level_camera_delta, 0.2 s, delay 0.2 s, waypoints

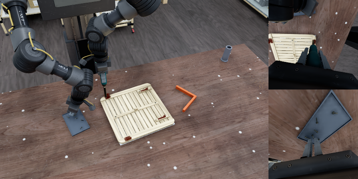R -314 977 722, -37 93 6, -16 0 -99, 9. L -149 821 824, 0 100 1, -21 -1 98, 34. Base. Camera 1007, 1 74 67, 100 -1 0

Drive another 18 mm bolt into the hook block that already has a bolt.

R500504499500500500501 L500501500500500500466 B500500500
